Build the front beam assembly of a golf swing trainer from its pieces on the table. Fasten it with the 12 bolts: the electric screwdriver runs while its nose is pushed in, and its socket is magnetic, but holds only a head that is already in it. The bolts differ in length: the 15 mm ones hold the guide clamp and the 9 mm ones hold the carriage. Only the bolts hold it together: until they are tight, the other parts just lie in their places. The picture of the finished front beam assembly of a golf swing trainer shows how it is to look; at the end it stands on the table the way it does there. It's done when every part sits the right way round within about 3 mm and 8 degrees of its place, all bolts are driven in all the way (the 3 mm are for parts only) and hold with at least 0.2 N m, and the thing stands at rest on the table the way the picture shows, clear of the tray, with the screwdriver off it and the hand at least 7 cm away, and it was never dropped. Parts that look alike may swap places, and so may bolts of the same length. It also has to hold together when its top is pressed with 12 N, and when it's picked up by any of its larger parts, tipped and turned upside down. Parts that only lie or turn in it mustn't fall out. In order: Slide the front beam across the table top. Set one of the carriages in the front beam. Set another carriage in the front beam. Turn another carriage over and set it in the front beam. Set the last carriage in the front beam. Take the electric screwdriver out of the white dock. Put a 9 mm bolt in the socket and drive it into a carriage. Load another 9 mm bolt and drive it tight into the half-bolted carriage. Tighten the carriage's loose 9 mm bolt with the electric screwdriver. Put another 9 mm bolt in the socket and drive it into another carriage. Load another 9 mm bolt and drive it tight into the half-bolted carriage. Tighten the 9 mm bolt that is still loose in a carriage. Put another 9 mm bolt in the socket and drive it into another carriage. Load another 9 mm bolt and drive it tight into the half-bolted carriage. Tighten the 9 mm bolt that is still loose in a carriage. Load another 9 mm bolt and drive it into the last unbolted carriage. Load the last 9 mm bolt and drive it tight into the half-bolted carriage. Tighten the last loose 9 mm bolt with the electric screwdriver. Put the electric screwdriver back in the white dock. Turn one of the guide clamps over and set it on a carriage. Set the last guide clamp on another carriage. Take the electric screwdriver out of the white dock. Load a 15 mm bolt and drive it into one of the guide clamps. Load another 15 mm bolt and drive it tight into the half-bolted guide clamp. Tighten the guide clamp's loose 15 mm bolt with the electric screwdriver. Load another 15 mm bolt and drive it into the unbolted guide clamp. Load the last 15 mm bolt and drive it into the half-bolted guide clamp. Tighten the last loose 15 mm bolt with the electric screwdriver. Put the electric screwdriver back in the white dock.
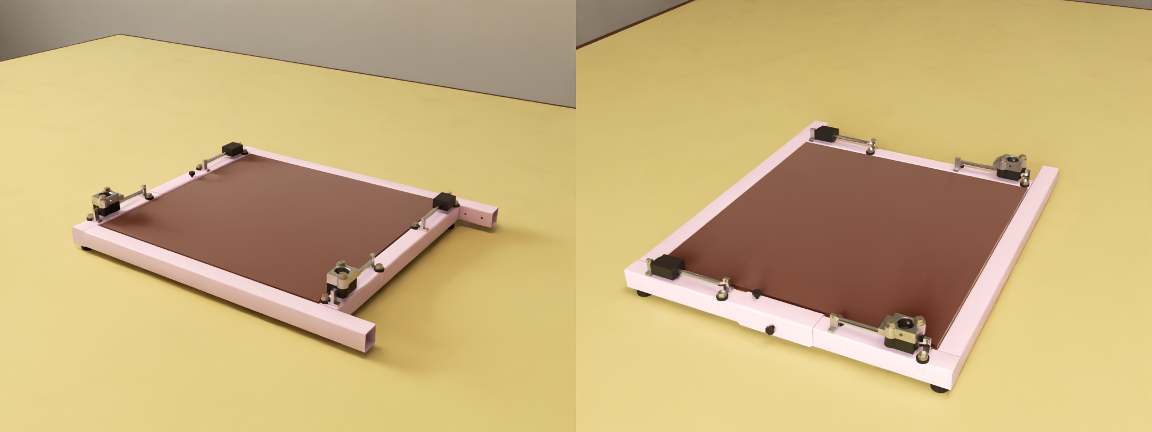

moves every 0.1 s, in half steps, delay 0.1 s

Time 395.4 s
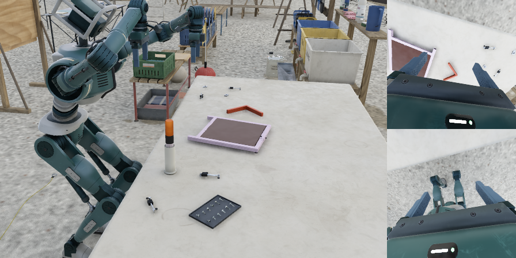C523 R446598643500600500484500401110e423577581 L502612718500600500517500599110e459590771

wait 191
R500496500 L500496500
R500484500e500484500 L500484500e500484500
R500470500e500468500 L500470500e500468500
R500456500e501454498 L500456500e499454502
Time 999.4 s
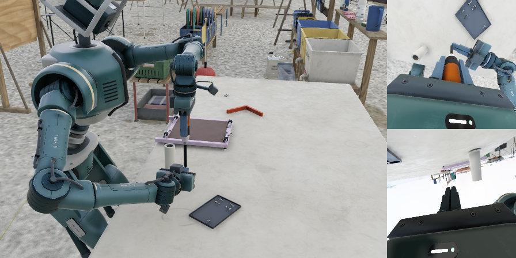C523 R495657530524524594403500525001e418623445 L495625530499600500484500401030e499574604

hold
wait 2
Le499492502
hold
hold
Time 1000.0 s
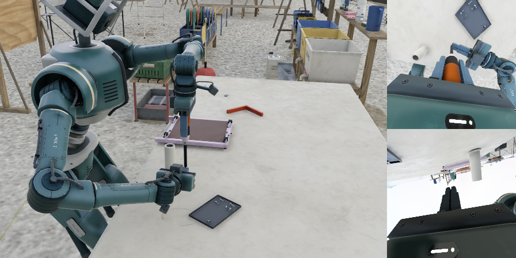C523 R495657530524524594403500525001e418623445 L495625530499600500484500401030e499573604

hold
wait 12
L500498500
R500500500500500500514 L500496500
R500500500500500500506
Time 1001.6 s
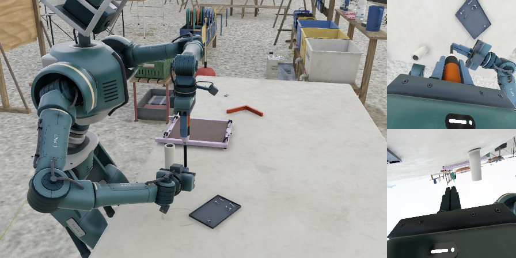C523 R495657530524524594403500525005e418623445 L495625530500600500484500401030e499573604

L500494500
L498492499
L501484498
L501478498
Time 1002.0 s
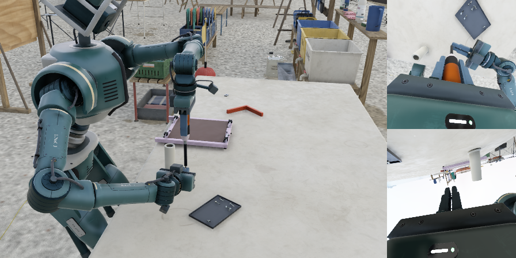C523 R495657530524524594403500525004e418623445 L495623530500600501484501401030e499572604

L500476500
L497480501
L499486502
L500492500
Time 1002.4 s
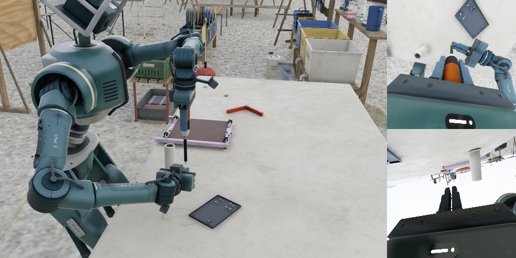C523 R495657530524524594403500525004e418623445 L495619530500600501484501401030e498570604

hold
hold
hold
hold
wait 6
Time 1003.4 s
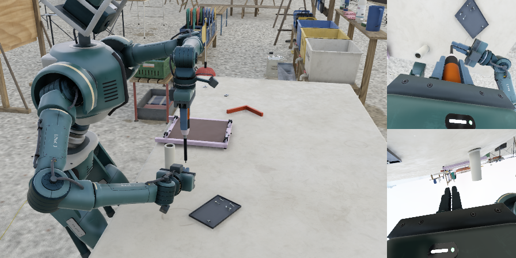C523 R495657530524524594403500525004e418623445 L495619530500600501484501401030e498570604

hold
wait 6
R498500499
R498498495 L500496500
R497498485499500502500 L502492501
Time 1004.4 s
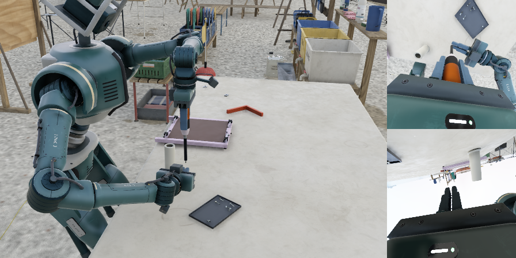C523 R495657529524524594403500525004e418623445 L495619530500600501484501401030e498570604

R496496473496500503500 L503490504
R498498462490502506515 L504492509
R507500454478504515500 L509496525
R517506448466506525500 L519500544
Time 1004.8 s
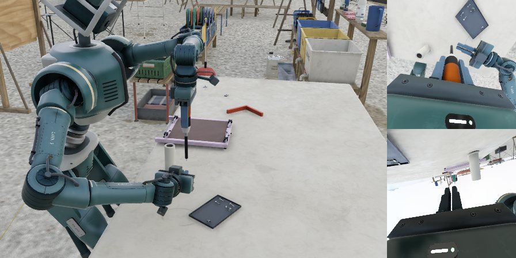C523 R495657522524533591404496527014e416617442 L496618532500600501484501401030e499569607

R529510443453510532500 L528508563
R537514440444514536500 L532514579
R541516440441518538500 L536514590
R540522442439520537500 L537510595
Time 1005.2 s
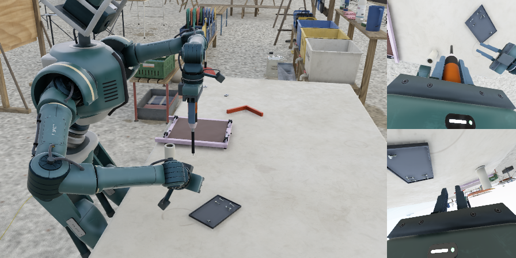C523 R502659510518569570409485539019e424609441 L503620548500600500484500401030e502571623

R537530440438524535500 L537510600
R532538445438526530500 L537510600
R528546449437526528500 L537510595
R525548454440524522500 L536508590
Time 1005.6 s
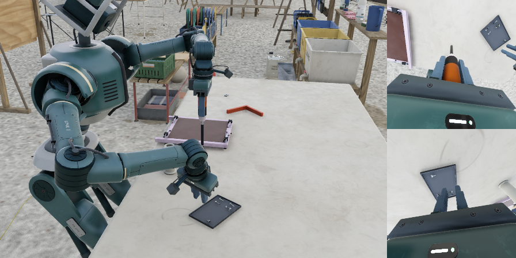C523 R510667498508595529422488561019e439607446 L511623569500600500484500401030e501574643

R517540464450520516500 L534508589500500500500
R509528475464516512500 L533510591
R503516486478510506500 L536514592
L538516589
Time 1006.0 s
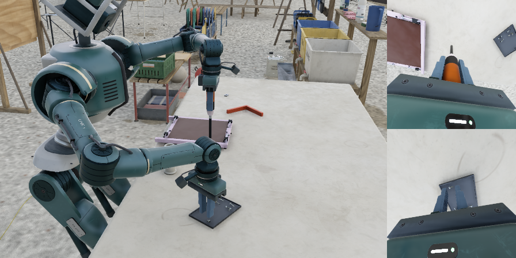C523 R512673492500600501431499572019e449608451 L519625589500600500484500401030e496578660

R499502497497500501500 L540514590
L540512590
L541510588
L538514582
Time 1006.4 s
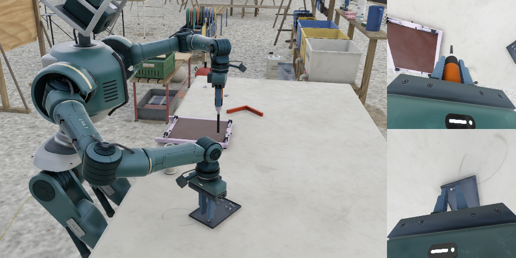C523 R512674491500600500431500572019e449608451 L527628608500600500484500401030e489581672

L532522572
L521530557e479508527
Re503494499 L512530536
L506524519
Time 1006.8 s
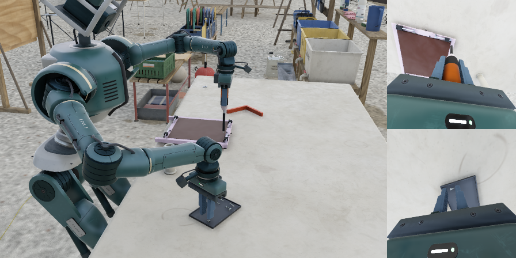C523 R512674492500600500430500572019e449608451 L532634620500600500484500401030e485584678

R500500500 L501516507
L500508500
hold
L500500500
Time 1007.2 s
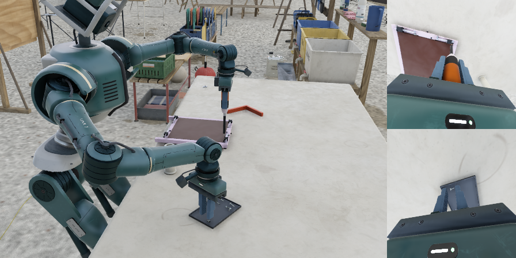C523 R512674492500600500431500572019e449607451 L533637621500600500484500401030e484585678

hold
hold
hold
hold
hold
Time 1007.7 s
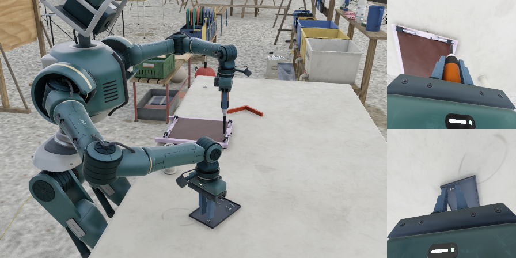C523 R512674492500600500431500572019e449607451 L533637621500600500484500401030e484585678

hold
hold
hold
hold
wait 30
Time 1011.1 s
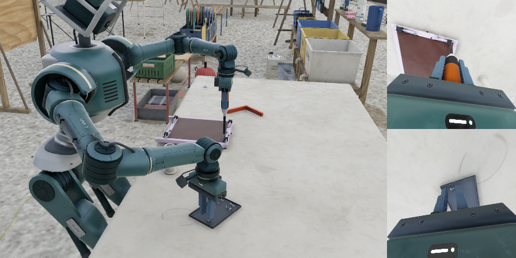C523 R512674492500600500431500572019e449607451 L533637621500600500484500401030e484585678

L501502498
L503506495
L503512495
L503516495
L503518495
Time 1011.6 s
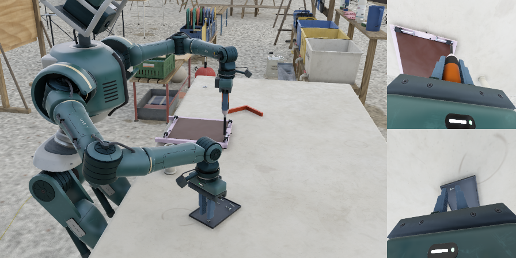C523 R512674492500600500431500572019e449607451 L533639620500600500484500401030e485586678

L503516495
L501512498
L498506499
hold
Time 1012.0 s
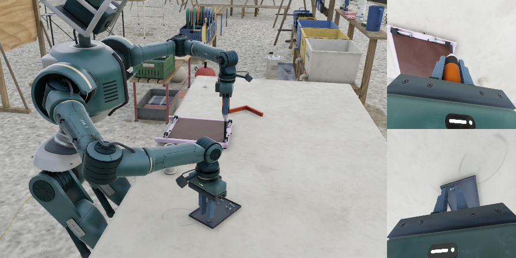C523 R512674492500600500431500572019e449607451 L534643620500600500484500401030e485587677

hold
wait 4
L500500500
L501504503
L501504503
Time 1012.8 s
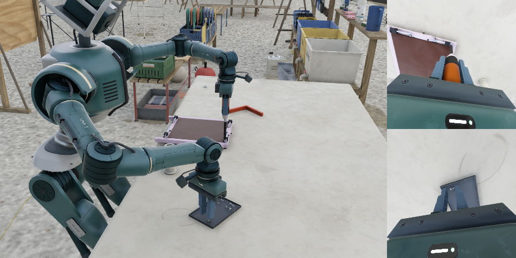C523 R512674492500600500431500572019e449607451 L534643620500600500484500401030e485587677

hold
L500500500
hold
L500500500
L500502500
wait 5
Le500524500
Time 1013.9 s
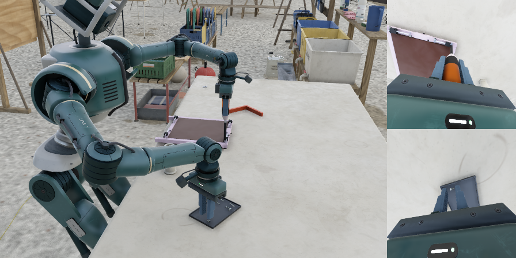C523 R512674492500600500431500572019e449607451 L534644620500600500484500401030e485587677

hold
hold
L501498503
L501500503
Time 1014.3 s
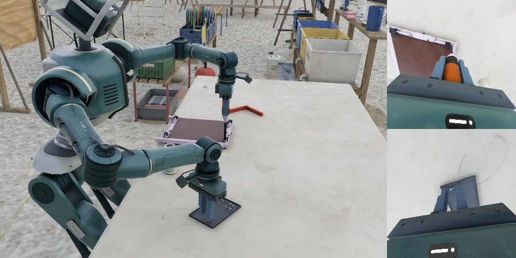C523 R512674492500600500431500572019e449609451 L534644620500600500484500401030e485590677

hold
L497502501
hold
L498500499
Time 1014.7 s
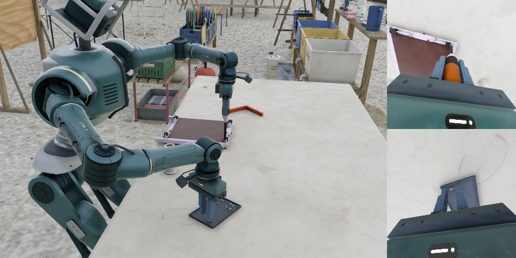C523 R512674492500600500431500572019e449609451 L534644620500600500484500401030e485590678

L499500497
L502498496
hold
L503500499
